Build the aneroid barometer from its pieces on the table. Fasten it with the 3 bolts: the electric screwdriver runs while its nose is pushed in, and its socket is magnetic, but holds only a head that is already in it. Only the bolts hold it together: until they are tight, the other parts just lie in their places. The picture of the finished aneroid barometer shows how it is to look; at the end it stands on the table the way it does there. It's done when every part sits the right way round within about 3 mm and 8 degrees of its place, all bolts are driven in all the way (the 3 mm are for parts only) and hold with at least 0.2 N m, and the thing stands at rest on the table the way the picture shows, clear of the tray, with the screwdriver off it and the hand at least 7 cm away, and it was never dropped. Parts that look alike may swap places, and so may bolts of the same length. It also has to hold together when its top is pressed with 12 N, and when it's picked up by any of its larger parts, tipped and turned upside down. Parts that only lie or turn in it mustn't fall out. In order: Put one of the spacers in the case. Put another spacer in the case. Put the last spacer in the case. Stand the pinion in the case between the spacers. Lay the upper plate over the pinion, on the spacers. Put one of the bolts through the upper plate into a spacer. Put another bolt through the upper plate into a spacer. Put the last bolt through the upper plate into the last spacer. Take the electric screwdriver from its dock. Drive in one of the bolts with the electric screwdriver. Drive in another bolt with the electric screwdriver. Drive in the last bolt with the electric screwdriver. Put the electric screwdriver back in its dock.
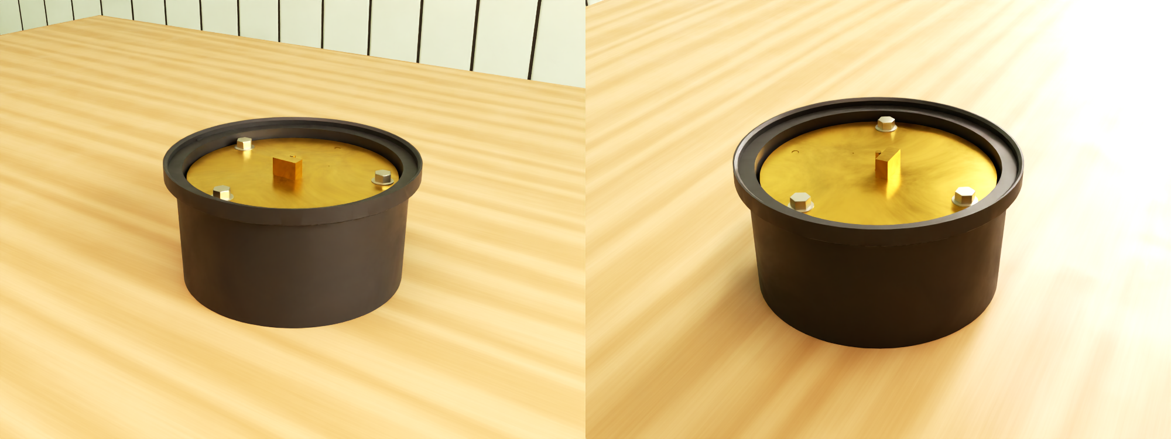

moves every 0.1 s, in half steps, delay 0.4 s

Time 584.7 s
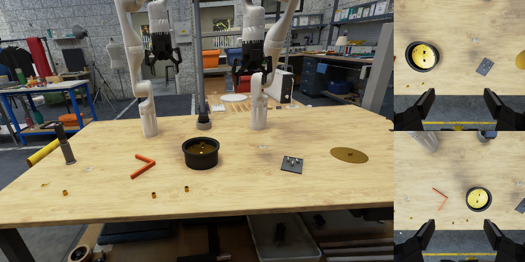C523 R463528463501600499600499503085e420449528 L550541445499600500600501502086e600454505

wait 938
L498500500500500500460
R498502498500506500500 L491506495500496500460
R493502495500512500500 L478514486500490500460
R487504489500522500500 L459528474500482500500
R482508486500530500500 L442540464500476500463
R478510486500536500500 L435548457500472500500
R478508486500538500500 L433552455498470500500
R478508484500538500500 L433554457498470500500
R480508484500538500500 L433556457498472500500
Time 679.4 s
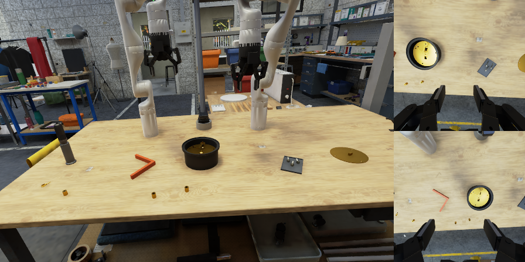C523 R461529462501600499600499491085e420449528 L544546441499600500599501512038e596458495

R478510484500538500500 L435556457500472500500
R480510486500536500500 L435558457500472500500
R478512484500536500500 L435560457498472500500
R478512484500538500500 L435562459498474500500
R478510484500538500500 L437562460498474502500
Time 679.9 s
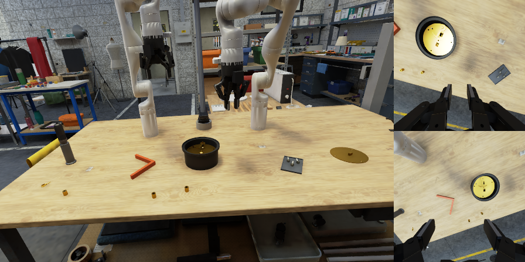C523 R456531459501600499592499460085e420449527 L528558430500600500593500535029e587465480

R480510484500538500500 L441564460498474502500
R478510484498538500500 L441564460498474500500
R478512484500536500500 L440566462498474500500
R478512484500536500500 L440568464498474500500
R478514484500538500500 L444568462498474500500
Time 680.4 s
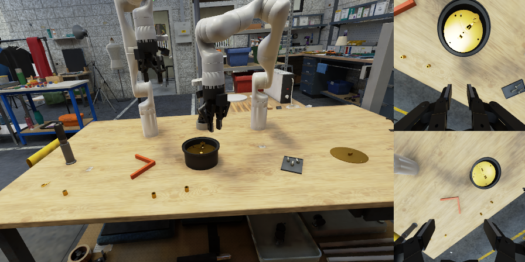C523 R450534455501600499570499429085e420449525 L509576419499600501580500560029e568480463

R478514484498538500500 L444570462498476500500
R478516484500536500500 L444570462498476502500
R478514484500536500500 L446568466498478502500
R480514486500538500500 L452562469498480500500
R480514486498538500500 L465544478498486500500
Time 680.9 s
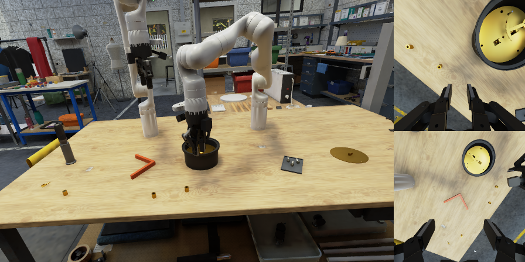C523 R445538451500600499542499409085e420449523 L494594409500600500563500577029e551497454

R478514484500538500500 L480524486498492502500
R478514484500536500500 L493508491498496502500
R478516484500536500500
R478516486500538500500
R478516484500538500500 L500498500500500500500
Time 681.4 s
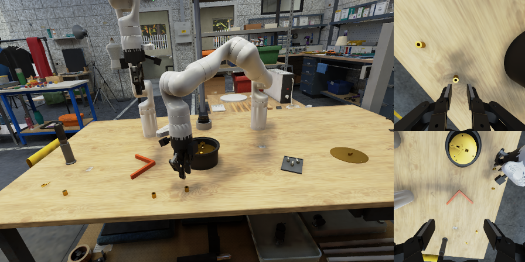C523 R440541448500600499511499401085e420449521 L482609402500600500550500587029e540512451

R478518484498538500500
R478518484498538500500
R480516484500536500500
R480516484500536500500
R480518486500536500500
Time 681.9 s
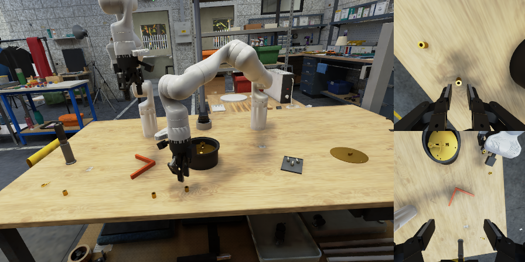C523 R435546444500600499473499404085e420450517 L481609401499600500548501588029e539513451

R478518486500538500500
R478520484500538502500
R478520484500538502500
R478520484498536500500
R478522484498536500500
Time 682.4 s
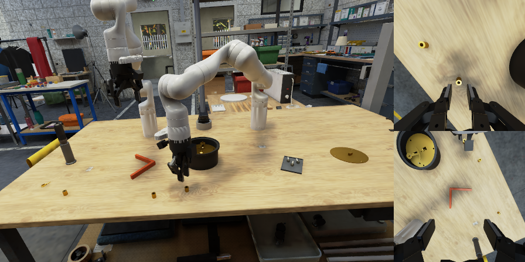C523 R430551440500600500442499418085e420451513 L481609401499600500548501588029e539513451

R478522484500538500500
R478522484500538500500
R478518484498538500500
R480522486500538500500
R480522484500536500500
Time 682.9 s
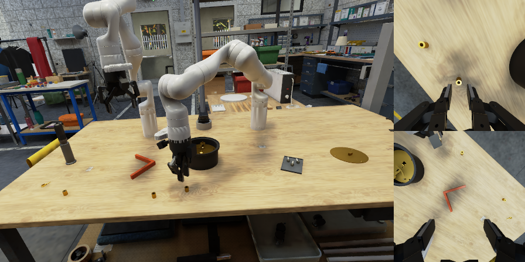C523 R425556435499600500418499443085e421452507 L481609401499600500548501588029e539513451

R480522484500536500500
R480522486500536500500
R481522488500534500500
R485514490498524500500
R491508495498512500500
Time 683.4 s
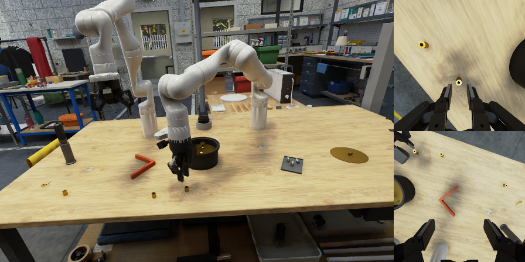C523 R420562431499600500403499475085e421454502 L481609401499600500548501588029e539513451

R498502498500504500500
R500500500500502500500
hold
hold
hold
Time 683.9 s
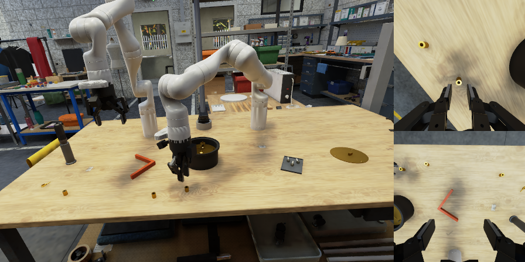C523 R417566428499600500400499497085e421455499 L481609401499600500548501588029e539513451

R500500500
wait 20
L500508500
L500518498
L502534498
L502542498
L502540500
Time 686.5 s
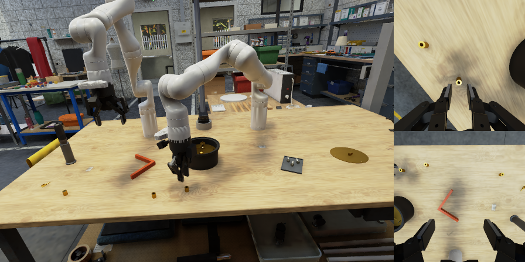C523 R417566428499600500400499497085e421455499 L481609401499600500548501588029e539513451

L502532498
L500518498
L500508500
hold
L500502500
